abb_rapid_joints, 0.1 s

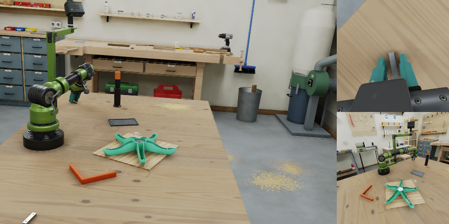R joints -64 77 62 53 -64 67 -61, -45 630 19, -35 24 -91, 55 83 1, 26. Camera 527 -1404 626, 1 95 -30, 100 2 7
MoveAbsJ [-63.5,76.8,62.4,53.3,-63.6,67.3,-61.5], vmax, fine, tool0;
g_MoveTo 26.2;

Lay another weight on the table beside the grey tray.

g_MoveTo 0.2;
